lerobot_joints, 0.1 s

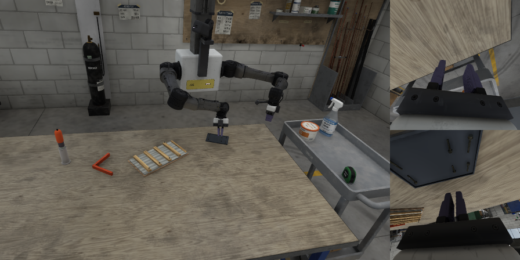R joints 87 6 -110 109 55 -88 136, 450 38 70, 47 -13 -87, 44 89 10, 8. L joints 75 68 -74 112 85 -94 90, 465 371 168, 0 0 -100, -73 68 0, 39. Torso joints 260. Base. Camera 1700 -562 969, -80 27 -54, 28 96 6
{"right_j1.pos": 86.8, "right_j2.pos": 6.3, "right_j3.pos": -109.8, "right_j4.pos": 108.5, "right_j5.pos": 55.1, "right_j6.pos": -88.0, "right_j7.pos": 136.3, "right_grip.pos": 9, "left_j1.pos": 74.9, "left_j2.pos": 67.8, "left_j3.pos": -74.3, "left_j4.pos": 112.0, "left_j5.pos": 85.3, "left_j6.pos": -93.9, "left_j7.pos": 90.1, "left_grip.pos": 42, "t1.pos": 260.3, "forward.pos": 0.0, "left.pos": 0.0, "turn_left.pos": 0.0}

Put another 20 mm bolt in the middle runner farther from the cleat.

{"right_j1.pos": 86.2, "right_j2.pos": -1.1, "right_j3.pos": -112.7, "right_j4.pos": 102.3, "right_j5.pos": 53.3, "right_j6.pos": -89.9, "right_j7.pos": 131.6, "right_grip.pos": 10, "left_j1.pos": 74.6, "left_j2.pos": 67.8, "left_j3.pos": -74.6, "left_j4.pos": 112.0, "left_j5.pos": 85.0, "left_j6.pos": -93.2, "left_j7.pos": 90.2, "left_grip.pos": 42, "t1.pos": 265.3, "forward.pos": 0.1, "left.pos": 0.0, "turn_left.pos": 0.0}
